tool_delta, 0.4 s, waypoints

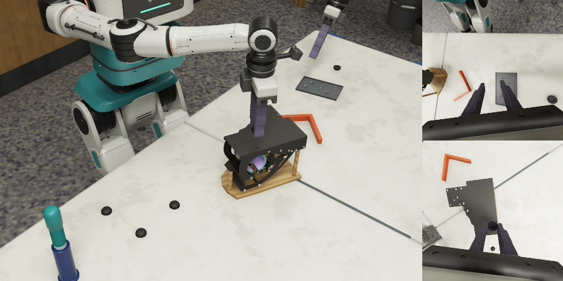R 126 754 989, 3 100 4, 18 4 -98, 28. L 364 836 1511, -32 91 -26, 28 36 89, 44. Base. Camera 971, 1 63 78, 100 -2 0

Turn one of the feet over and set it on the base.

R502505511496496500497 L459590486476486500500 B500501499
